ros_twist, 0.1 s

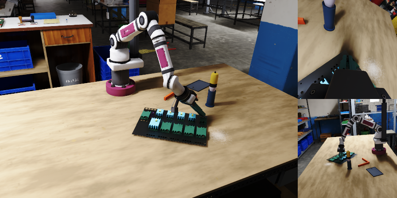R 447 251 37, 9 68 -73, 96 14 25, 6. Camera 1222 -380 621, -80 37 -47, 41 91 2

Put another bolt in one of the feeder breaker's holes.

twist: {linear: {x: 0.000, y: -0.001, z: -0.006}, angular: {x: 0.00, y: 0.00, z: 0.00}}
gripper: {position: 0.000}
